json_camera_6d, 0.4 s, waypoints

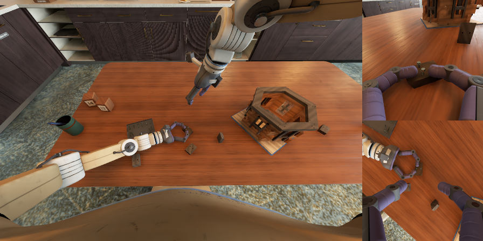R 57 -88 456, -19 39 90, 70 -59 40, 48, tips 0 -32 146, 0 32 146. L 32 46 651, 90 -23 38, 41 75 -52, 14, tips 0 16 130, 0 -15 130. Base. Head 0 55. Camera 586, 0 -57 -82
{"right": {"position": [0.057, -0.088, 0.456], "rotation": [-0.687, -0.708, 0.163, 0.701, -0.588, 0.404], "gripper": 0.048, "thumb": [0.000, -0.032, 0.146], "index": [0.000, 0.032, 0.146]}, "left": {"position": [0.032, 0.046, 0.651], "rotation": [0.161, -0.623, -0.765, 0.410, 0.748, -0.522], "gripper": 0.014, "thumb": [0.000, 0.016, 0.130], "index": [0.000, -0.015, 0.130]}, "base": [0.000, 0.000, 0.000], "head": [0.000, 0.961]}

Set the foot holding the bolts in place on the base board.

{"right": {"position": [0.057, -0.086, 0.460], "rotation": [-0.687, -0.708, 0.164, 0.701, -0.588, 0.403], "gripper": 0.048, "thumb": [0.000, -0.033, 0.146], "index": [0.000, 0.033, 0.146]}, "left": {"position": [0.023, 0.042, 0.639], "rotation": [0.161, -0.623, -0.765, 0.410, 0.748, -0.522], "gripper": 0.014, "thumb": [0.000, 0.016, 0.130], "index": [0.000, -0.015, 0.130]}, "base": [0.000, 0.000, 0.000], "head": [0.001, 0.961]}
